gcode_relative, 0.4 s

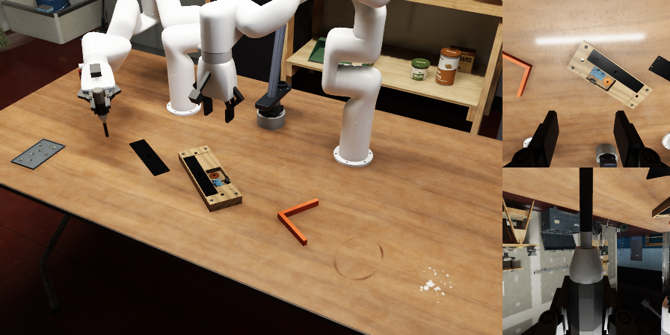R 441 -360 195, 68 63 -38, -67 74 2, 30. L 448 70 297, 0 0 -100, -6 -100 0, 60. Camera 1548 772 1049, -71 -39 -58, -48 88 0

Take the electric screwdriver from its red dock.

T1 G91 G1 X-5.0 Y95.2 Z11.9 A2.8 B-2.8 C8.8 S0.1
T2 G91 G1 X-9.9 Y-92.2 Z17.7 A0.2 B-0.2 C-15.7 S60.4
